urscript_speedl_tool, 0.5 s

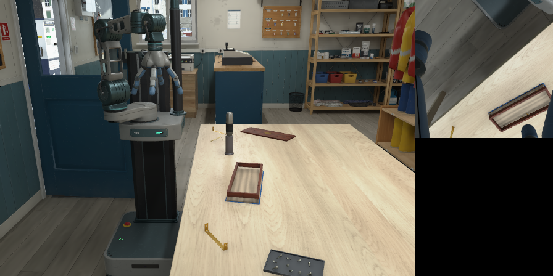R -205 243 1431, 0 100 0, 100 0 -1, 160, tips 0 -93 158, 124 0 138, 0 93 158, -124 0 138. Base. Camera 1374, 0 30 95, 100 1 0

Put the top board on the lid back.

speedl(in_tool([0.000, -0.001, 0.000, 0.00, 0.00, 0.00]), a=5)
rq_move(0)
set_thumb([0.000, 0.000, 0.000])
set_index([0.000, 0.000, 0.000])
set_middle([0.000, 0.000, 0.000])
set_ring([0.000, 0.000, 0.000])
set_base([-0.061, 0.000, 0.003])
